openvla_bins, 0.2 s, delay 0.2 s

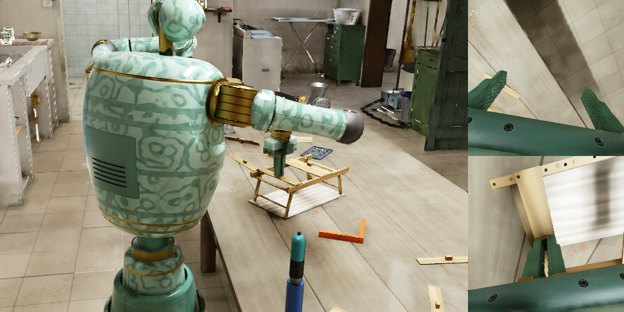R 149 55 1691, -2 94 33, 76 -20 62, 7. L -187 -224 1943, -2 94 34, -83 -21 52, 110. Base. Camera 1507, 2 -94 -34

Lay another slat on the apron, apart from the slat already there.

129 128 127 128 128 128 0 128 128 128 128 128 128 255 128 128 128
